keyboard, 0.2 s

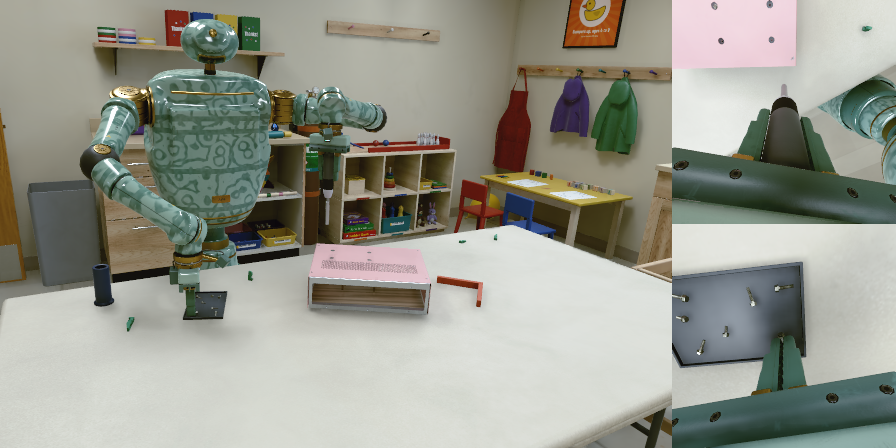R -335 585 1119, 0 100 0, 26 0 -97, 2. L -9 303 1449, 0 100 -1, -96 1 29, 33. Base. Camera 600, 1 30 95, 100 -4 0

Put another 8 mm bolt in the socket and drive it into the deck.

R> r1 L> a2 r1 s1 x33
